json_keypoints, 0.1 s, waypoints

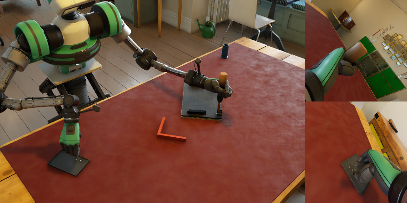R 507 -276 801, 0 0 -100, 78 -63 0, 0, tips 17 41 106, 19 50 108, 6 44 64, -10 43 58, -22 41 52. L 751 361 942, 88 -48 0, -48 -88 0, 0, tips 15 -49 121, 24 -43 123, 5 -46 123, -9 -33 64, -21 -36 65. Base. Camera 1409 -653 1720, -62 54 -58, 66 75 0
{"right": {"points": [506.8, -275.7, 920.6, 499.0, -269.6, 800.6, 514.5, -282.2, 800.6], "thumb": [17.5, 41.2, 106.5], "index": [19.4, 50.0, 107.6], "middle": [6.4, 44.3, 64.4], "ring": [-9.8, 42.9, 57.6], "little": [-21.8, 41.5, 51.8]}, "left": {"points": [645.4, 418.5, 942.0, 746.0, 352.3, 942.2, 755.6, 369.8, 942.3], "thumb": [14.7, -49.1, 120.6], "index": [24.0, -43.0, 123.2], "middle": [5.1, -46.4, 123.2], "ring": [-9.2, -33.2, 64.3], "little": [-21.4, -36.0, 64.9]}, "base": [0.0, 0.0, 0.000]}

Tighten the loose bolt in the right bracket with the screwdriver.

{"right": {"points": [506.4, -275.8, 921.3, 498.8, -269.3, 801.3, 514.3, -281.8, 801.3], "thumb": [19.5, 55.3, 96.9], "index": [22.4, 37.1, 98.1], "middle": [6.4, 44.1, 64.2], "ring": [-10.0, 42.4, 56.7], "little": [-21.3, 41.1, 51.7]}, "left": {"points": [647.0, 418.5, 942.5, 747.7, 352.4, 941.6, 757.2, 370.0, 941.7], "thumb": [7.4, -63.5, 112.8], "index": [20.0, -36.3, 119.3], "middle": [4.9, -34.3, 115.2], "ring": [-9.4, -37.3, 61.3], "little": [-20.8, -39.3, 58.6]}, "base": [0.0, -0.5, 0.000]}
